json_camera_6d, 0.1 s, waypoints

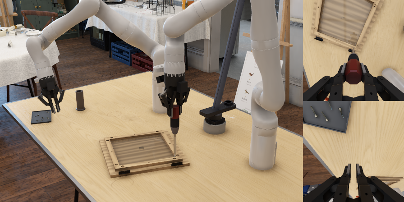R -450 32 1889, 28 96 4, 87 -27 41, 12. L 86 32 1493, 3 93 36, 80 -23 55, 32. Camera 821, -2 -93 -37
{"right": {"position": [-0.450, 0.032, 1.889], "rotation": [-0.403, 0.082, 0.911, 0.872, -0.268, 0.410], "gripper": 0.012}, "left": {"position": [0.086, 0.032, 1.493], "rotation": [-0.595, -0.275, 0.756, 0.804, -0.234, 0.547], "gripper": 0.032}}

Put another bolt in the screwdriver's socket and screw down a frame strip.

{"right": {"position": [-0.471, 0.028, 1.906], "rotation": [-0.213, -0.051, 0.976, 0.949, -0.249, 0.195], "gripper": 0.013}, "left": {"position": [0.085, 0.031, 1.493], "rotation": [-0.595, -0.283, 0.753, 0.803, -0.241, 0.545], "gripper": 0.022}}
